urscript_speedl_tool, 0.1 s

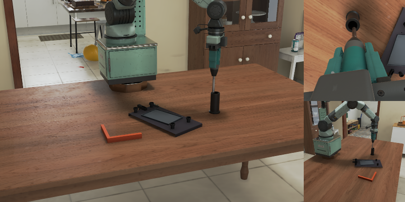R 257 467 1687, 0 100 0, -44 0 -90, 37. Camera 685, 0 35 94, 100 1 0

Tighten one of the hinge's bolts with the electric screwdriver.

speedl(in_tool([-0.186, 0.059, -0.023, -0.03, -0.05, 0.01]), a=5)
rq_move(255)
